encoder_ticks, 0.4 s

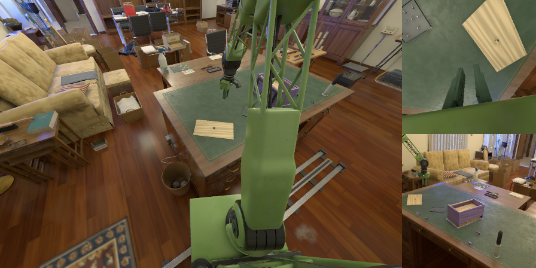R joints 3 30 112 -1 37 -55, 768 -43 197, 1 -1 -100, -79 61 -1, 19. Torso joints 580. Base. Head -5 50. Camera 16 188 737, 64 -6 -77, -9 -100 0
2085,2392,3321,2041,2472,1424,19,580,0,0,2048,1991,2618

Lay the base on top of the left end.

2033,2379,3427,2045,2381,1282,19,580,0,0,2048,1990,2618
